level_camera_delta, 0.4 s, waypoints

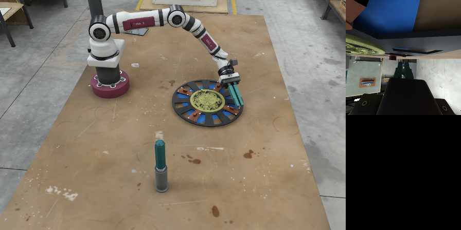R 277 765 871, 26 38 -89, 96 -2 28, 6. Camera 1563, 0 69 72, 100 0 0

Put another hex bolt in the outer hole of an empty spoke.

R499505500501501499494
